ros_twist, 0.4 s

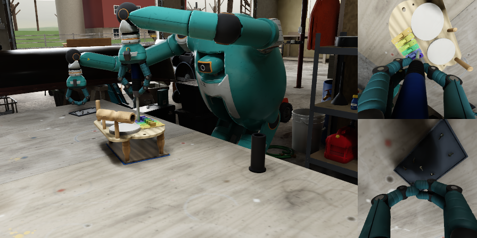R 550 -500 46, 1 0 -100, -87 50 -1, 0, tips 0 -5 128, 12 3 129, -12 4 130. L 574 102 202, -4 2 -100, 70 -72 -4, 17, tips 0 17 145, 12 -18 146, -12 -15 147. Base. Camera 1105 1008 383, -59 -76 -26, -79 62 -3

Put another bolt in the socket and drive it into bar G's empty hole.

right_twist: {linear: {x: 0.004, y: 0.005, z: -0.015}, angular: {x: 0.00, y: -0.01, z: -0.80}}
right_gripper: {position: 0.000}
right_thumb: {thumb_x: 0.000, thumb_y: 0.000, thumb_z: 0.000}
right_index: {index_x: 0.000, index_y: 0.000, index_z: 0.000}
right_middle: {middle_x: 0.000, middle_y: 0.000, middle_z: 0.000}
left_twist: {linear: {x: -0.001, y: 0.001, z: -0.001}, angular: {x: 0.00, y: 0.00, z: 0.00}}
left_gripper: {position: 0.002}
left_thumb: {thumb_x: 0.000, thumb_y: 0.000, thumb_z: 0.000}
left_index: {index_x: 0.000, index_y: 0.000, index_z: 0.000}
left_middle: {middle_x: 0.000, middle_y: 0.000, middle_z: 0.000}
cmd_vel: {linear: {x: 0.000, y: 0.000}, angular: {z: 0.000}}
